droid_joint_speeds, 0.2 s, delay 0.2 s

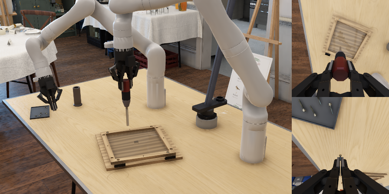R joints -23 52 10 75 -29 71 -50, 566 -476 80, -3 41 -91, -100 5 6, 2. L joints 30 30 -23 70 12 83 36, 431 -12 301, 0 2 -100, -100 -4 0, 32. Camera 1166 1222 821, -52 -77 -37, -83 56 -2

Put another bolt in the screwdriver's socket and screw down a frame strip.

[-0.18, 0.01, -0.39, 0.17, 0.01, -0.05, 0.97, 1.00, 0.07, 0.11, 0.02, -0.22, 0.02, 0.11, -0.01, 0.74]
